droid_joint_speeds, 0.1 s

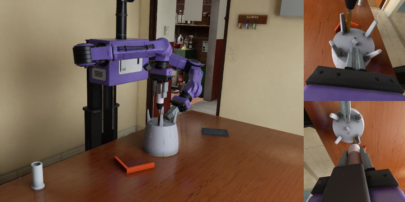R joints 100 51 89 106 59 117 105, 487 -196 290, 0 -1 -100, 100 2 0, 35. L joints 72 26 89 87 109 49 -76, 474 -100 160, -15 -81 -57, -98 18 0, 2. Torso joints 772. Base. Camera 1288 -1297 619, -59 77 -26, 79 62 4

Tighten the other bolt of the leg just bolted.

[0.00, 0.00, 0.00, 0.00, 0.00, 0.00, 0.00, 0.74, 0.00, 0.00, 0.00, 0.00, 0.00, 0.00, 0.00, 0.94, 0.000, 0.000, 0.000, 0.00]
